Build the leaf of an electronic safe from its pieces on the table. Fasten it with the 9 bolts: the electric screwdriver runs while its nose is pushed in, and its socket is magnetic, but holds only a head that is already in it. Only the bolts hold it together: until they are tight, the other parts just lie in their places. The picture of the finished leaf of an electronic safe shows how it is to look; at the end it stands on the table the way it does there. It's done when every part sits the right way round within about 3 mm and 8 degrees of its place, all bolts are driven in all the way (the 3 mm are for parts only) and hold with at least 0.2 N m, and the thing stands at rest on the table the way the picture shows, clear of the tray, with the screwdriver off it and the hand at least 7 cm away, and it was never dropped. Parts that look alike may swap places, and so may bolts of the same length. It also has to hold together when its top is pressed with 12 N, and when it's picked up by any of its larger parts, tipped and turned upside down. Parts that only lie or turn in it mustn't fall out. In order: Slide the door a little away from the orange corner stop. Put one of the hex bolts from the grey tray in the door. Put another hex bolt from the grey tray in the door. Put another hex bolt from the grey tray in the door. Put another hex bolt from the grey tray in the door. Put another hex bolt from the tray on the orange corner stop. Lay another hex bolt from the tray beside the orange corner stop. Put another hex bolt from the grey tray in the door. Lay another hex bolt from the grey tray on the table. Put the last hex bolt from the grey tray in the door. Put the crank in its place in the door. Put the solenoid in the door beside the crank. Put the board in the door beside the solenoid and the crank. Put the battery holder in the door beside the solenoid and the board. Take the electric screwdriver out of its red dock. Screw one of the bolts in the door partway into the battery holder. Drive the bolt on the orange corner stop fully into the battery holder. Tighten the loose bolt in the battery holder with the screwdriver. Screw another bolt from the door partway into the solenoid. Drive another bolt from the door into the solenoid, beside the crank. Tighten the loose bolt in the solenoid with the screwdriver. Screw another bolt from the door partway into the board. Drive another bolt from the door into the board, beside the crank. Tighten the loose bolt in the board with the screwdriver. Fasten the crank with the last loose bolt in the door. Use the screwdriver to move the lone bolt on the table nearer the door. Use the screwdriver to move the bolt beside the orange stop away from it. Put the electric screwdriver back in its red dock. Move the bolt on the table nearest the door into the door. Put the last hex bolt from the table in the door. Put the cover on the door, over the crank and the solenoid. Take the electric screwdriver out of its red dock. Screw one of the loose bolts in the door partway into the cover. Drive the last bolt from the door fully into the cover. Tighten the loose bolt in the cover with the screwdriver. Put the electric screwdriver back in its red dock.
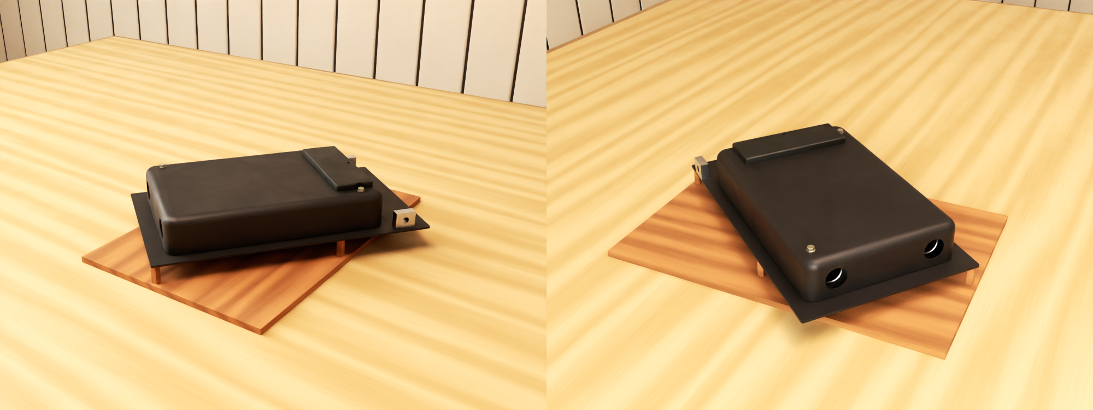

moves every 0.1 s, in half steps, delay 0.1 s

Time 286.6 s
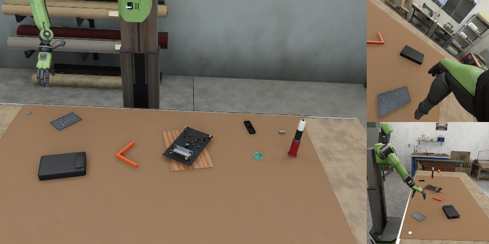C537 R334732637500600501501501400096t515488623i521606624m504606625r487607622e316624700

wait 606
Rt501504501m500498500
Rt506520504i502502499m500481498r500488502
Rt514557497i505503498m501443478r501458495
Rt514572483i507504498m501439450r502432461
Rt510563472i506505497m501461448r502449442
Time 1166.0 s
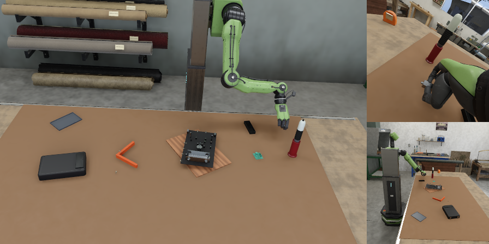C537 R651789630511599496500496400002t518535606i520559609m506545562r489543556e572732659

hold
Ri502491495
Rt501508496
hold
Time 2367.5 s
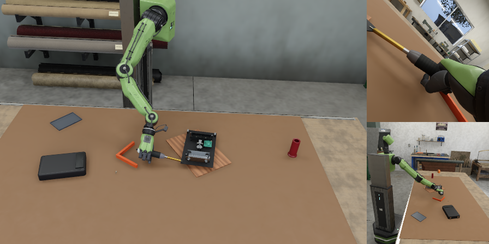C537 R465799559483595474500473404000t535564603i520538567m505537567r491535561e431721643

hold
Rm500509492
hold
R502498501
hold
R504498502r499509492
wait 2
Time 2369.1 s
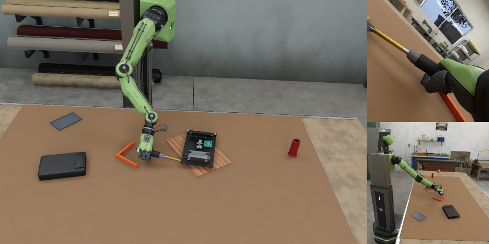C537 R465799559483595473500473404000t535564603i520538567m506537567r491535560e431720643

R498492499m500509492
Ri501507490
Rm499509492
hold
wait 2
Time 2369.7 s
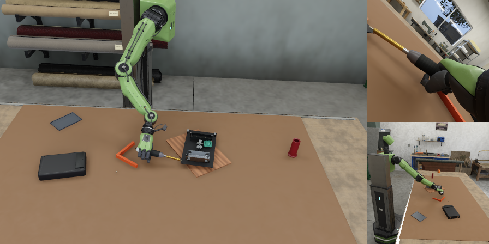C537 R464798559484595473500472404000t535564603i520538567m506537567r491535560e430719643

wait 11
Rm501509492
hold
hold
hold
hold
hold
Rm500509492
Ri501507490
hold
Rm499509492
hold
hold
hold
hold
hold
hold
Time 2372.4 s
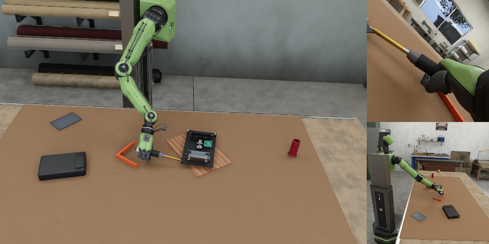C537 R464798559484595473500472404000t535564603i520538567m505537567r490535560e430719643

hold
hold
Rr498509493
Rm500509492
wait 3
Rr500510493
hold
R502496501m501509492
R504486495497502501500
R505484493
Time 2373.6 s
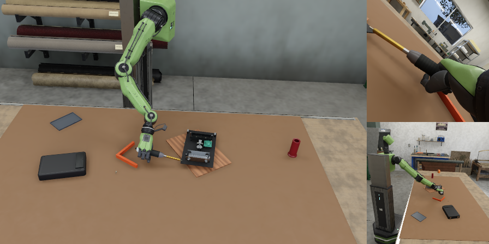C537 R464798559483595472499472404000t535564603i520538567m506537567r490535560e430719642

R503490497499502502500
hold
hold
hold
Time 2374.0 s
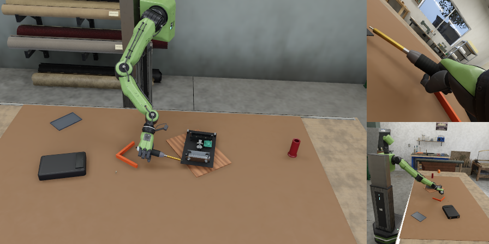C537 R465796558482594472499471404000t535564603i520538567m506537567r491535560e430718642

Rm500509492
R502498501
R507484494498502504500
R514462484494504508500m499509492
R519438476492508514500
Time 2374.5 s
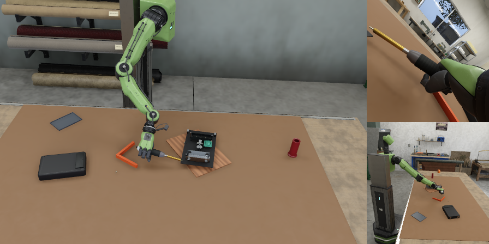C537 R465794557479593471498470405000t535564603i520538567m506537567r491535560e431718642

R521420472492512518500
R519406471490516522500
R514398473492516523500
R508396482493518521500
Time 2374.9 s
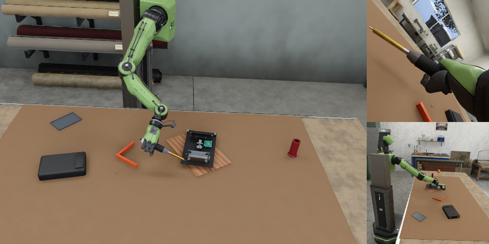C537 R468777551464587467495463407000t535564603i520538567m505537567r491535560e436715638

R505394489496520520500
R504392502496522518500
R502390510498522519500
R505394519505520519500
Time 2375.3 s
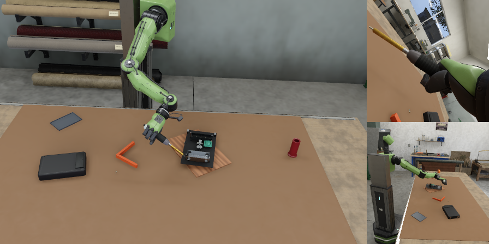C537 R469752549445579472486458410000t535564603i520538567m505537567r491535560e442708633

R511402529513516519500m500509492
R524424535522506519500
R535452535528494517500
R544482530531484514500
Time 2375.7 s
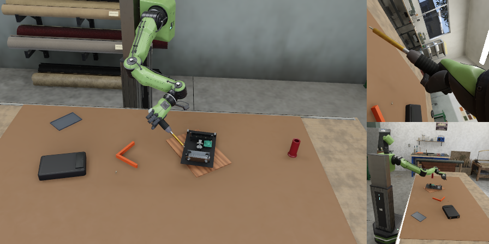C537 R471737555434573484485467407000t535564603i520538567m505537567r491535560e445706631

R549500522529476508500
R554514517525472507500m501509492e524524506
R555522513522470505500
R558534512520468504500
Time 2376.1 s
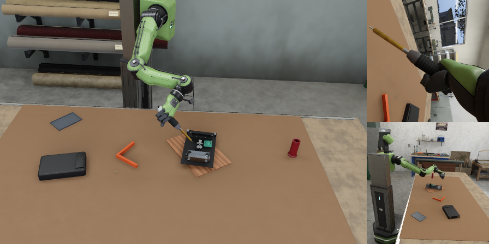C537 R481739560431571487504485401000t535564603i520538567m506537567r491535560e450707632

R561530509518466504500
R563534515516464503500
R567528516514464502500
R571526518513462501500m500509492
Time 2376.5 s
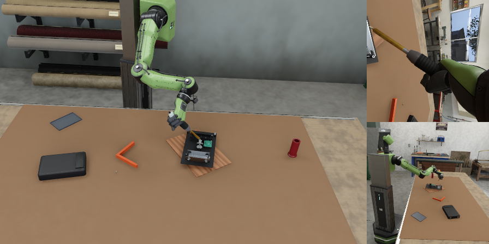C537 R493745562432570479528499404000t535564603i520538567m506537567r491535560e454715634

R573528519513462501500
R574526520510462502500m499509492
R574522520510462502500
R575518522507462503500
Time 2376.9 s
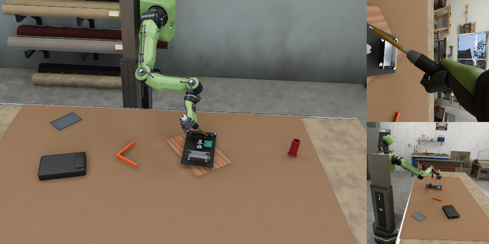C537 R509751566438570465555508417000t535564603i520538567m505537567r491535560e460722638

R576514525505462502500
R577512527504460502500
R579510528502460501500
R581508529500460500500
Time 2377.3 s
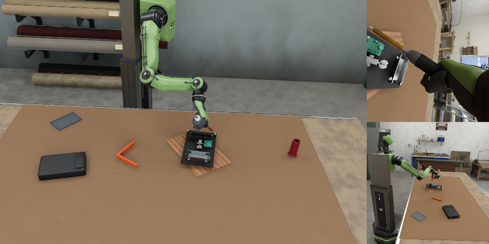C537 R523754570446569453573512433000t535564603i520538567m505537567r491535560e464725640

R582504532498462499500
R583498534497462501500
R587494536496462500500
R586490538492460499500
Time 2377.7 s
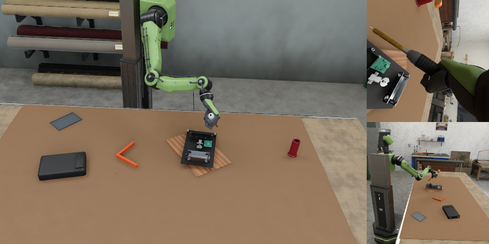C537 R542754577462567437590512458000t535564603i520538567m505537567r491535560e472731646

R581488540490462498500
R580484542489464500500
R586476542487464499500
R587470545485464495500
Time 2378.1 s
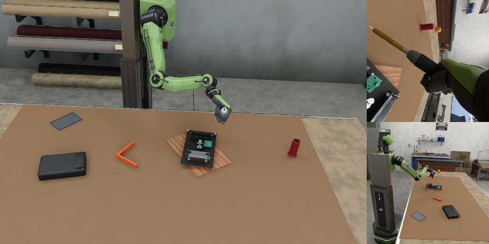C537 R556751583478562425597510480000t535564603i520538567m505537567r491535560e477734649

R583470550483464495500m500509492
R578468552482466496500
R573466552480468496500
R571460553479470493500r499509492
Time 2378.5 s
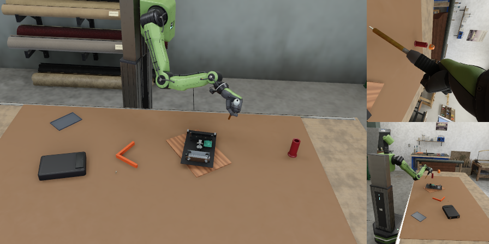C537 R575743592502550413600507506000t535564603i520538567m505537567r491535560e485737656

R569454557477470492500
R568448558475472491500
R570444559474472491500m501510492
R567440560474474491500
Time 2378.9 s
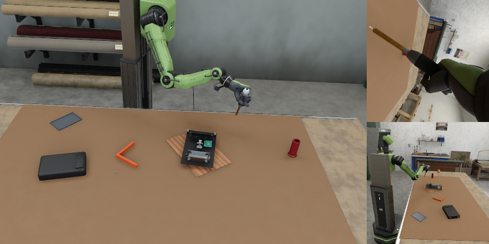C537 R588734602520536409597504523000t535564603i520538567m505537567r490535560e490739661

R560436561472476490500
R554440561473478488500
R552452560471480487500
R538490547478484490500m500510492r499510493
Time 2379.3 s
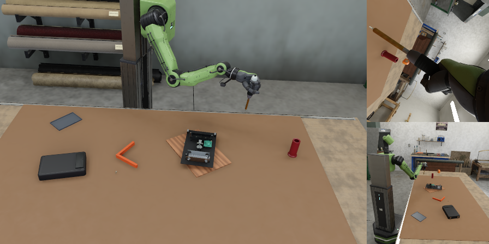C537 R602719614539511409592503540000t535564603i520538567m506537567r490535560e499740669

R518536528
R502548510498496499500m499510492
R498528504
hold
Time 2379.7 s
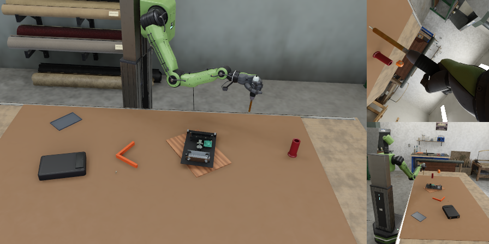C537 R605725617543505410590504543000t535564603i520538567m505537567r490535560e498742672

Ri500507491
hold
hold
R498500499 B500500495
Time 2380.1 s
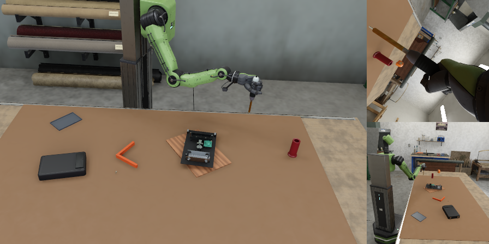C537 R605725618543505410590504544000t535564603i520538567m505537567r490535560e497743672

R486498487502502501500 B500500483
R465498465503506503500 B500500466
R441498445503510503500 B500500450
R428496436502510501500 B500500438
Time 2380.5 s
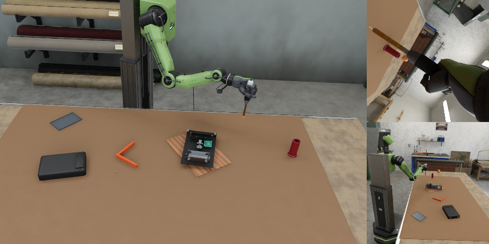C537 R592726604535507406594504535000t535564603i520538567m505537567r490535560e491742668

R428498444502510501500 B500500430
R442496462502508501500 B500500428
R463496481i501507491 B500500430
R491496496 B500500436
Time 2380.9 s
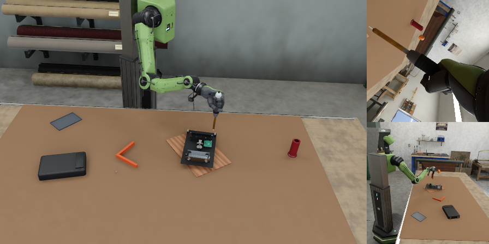C537 R544725572509507401599504510000t535564603i520538567m505537567r490535560e461741657

R515498508500498500500 B500500446
R543498520500496500500 B500500460
R569498529500492500500 B500500477
R589500538500490500500
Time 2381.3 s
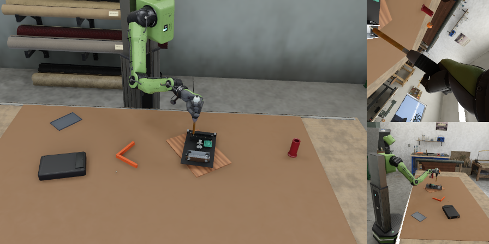C537 R522725563497507400600504497000t535564603i520538567m505537567r490535560e447741658

R592500538500490500500m501510492
R572500532500492500500
R542500520
R518498512502498498500
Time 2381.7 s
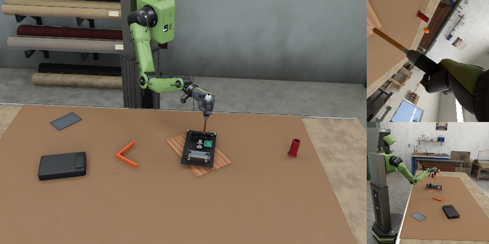C537 R537726569503506400600504503000t535564603i520538567m506537567r490535560e460742662

hold
hold
Rm499510492
hold
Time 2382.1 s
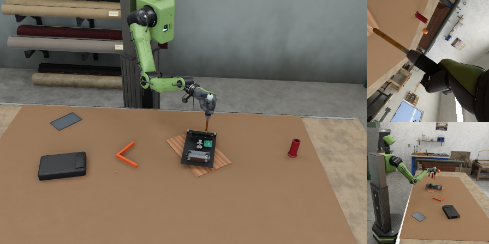C537 R539725570504507400600504504000t535564603i520538567m506537567r490535560e462742663

R500500502500500500500
R500498502
R500498502502500500500i501507490
hold
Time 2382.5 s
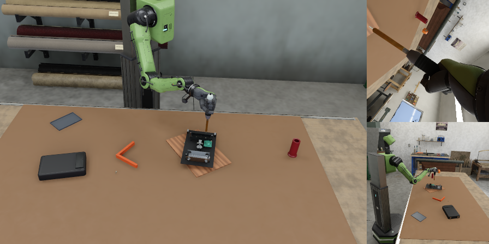C537 R538725570504506400600504504000t535564603i520538567m505537567r490535560e462742663

hold
hold
hold
hold
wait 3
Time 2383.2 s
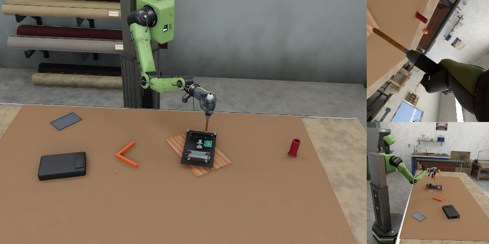C537 R538725570504507400600504504000t535564603i520538567m505537567r490535560e462742663

hold
hold
hold
Rm500510492
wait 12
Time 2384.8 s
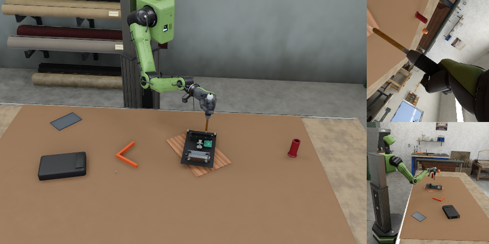C537 R538725570504507400600504504000t535564603i520538567m505537567r490535560e462742663

Rm501510492
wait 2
Rr499510493
hold
Rm499510492
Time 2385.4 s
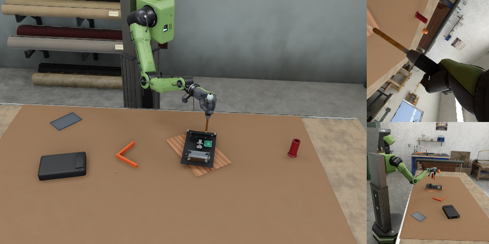C537 R538725570504507400600504504000t535564603i520538567m506537567r490535560e462742663

hold
hold
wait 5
R500500502
R500516500
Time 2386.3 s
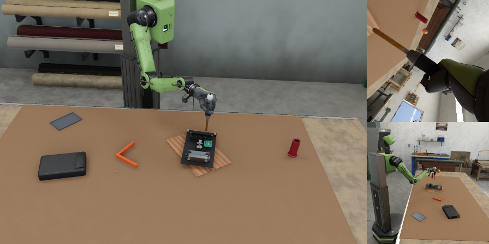C537 R538725570504507400600504504000t535564603i520538567m505537567r490535560e462742663

R500536500
R500548500502498500500
R498546502
R498542504502498500500
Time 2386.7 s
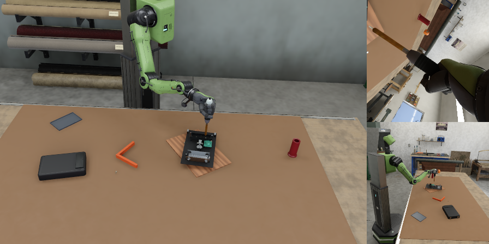C537 R538733570504507400600504505000t535564603i520538567m505537567r490535560e461743664

R498536504
R500522504
hold
Ri500507491
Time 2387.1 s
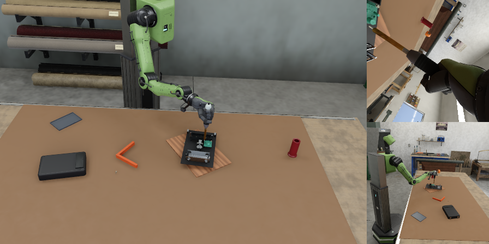C537 R538739570505507400600504505000t535564603i520538567m505537567r490535560e459745666

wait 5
Ri501507491
Rm501510492
R500498502
hold
hold
hold
hold
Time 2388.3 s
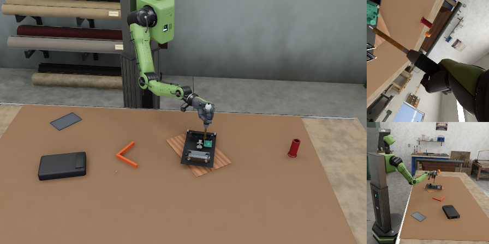C537 R538739570505507400600504505000t535564603i520538567m506537567r490535560e459745666

Rm499509492
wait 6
Ri501507490
hold
hold
hold
hold
hold
Rr500509493
hold
hold
Rm500510492
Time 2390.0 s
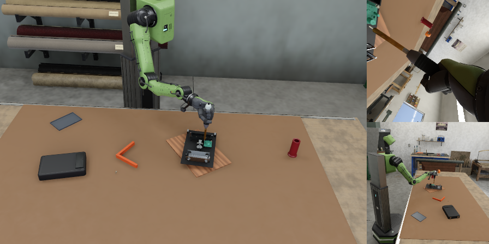C537 R538739570505507400600504505000t535564603i520538567m505537567r491535560e459745666

hold
hold
hold
hold
Rr499509493
hold
hold
hold
hold
hold
hold
hold
hold
Rr499509493
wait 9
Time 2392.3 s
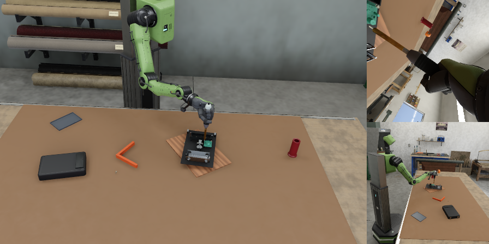C537 R538739570505507400600504505000t535564603i520538567m505537567r491535560e459745666

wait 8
Rm501510492
hold
hold
hold
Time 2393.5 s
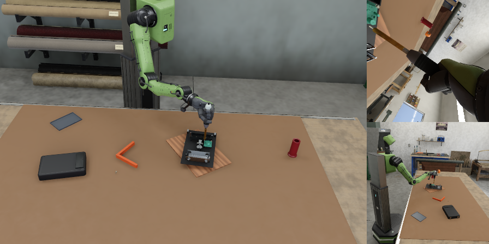C537 R538739570505507400600504505000t535564603i520538567m506537567r491535560e459745666

Rm500510492
hold
Ri500507491m499510492
Rr498509493
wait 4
Rr500509492
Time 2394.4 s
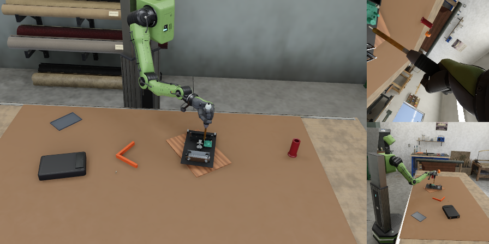C537 R538739570505507400600504505000t535564603i520538567m505537567r490535560e459745666

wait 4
Ri501507490
hold
Rr499510493
hold
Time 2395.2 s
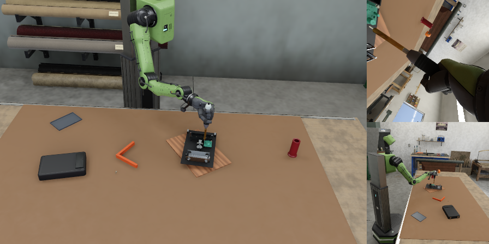C537 R538739570505507400600504505000t535564603i520538567m505537567r490535560e459745666

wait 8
Ri501507491
Rm501510492
hold
hold
hold
Rm500510492
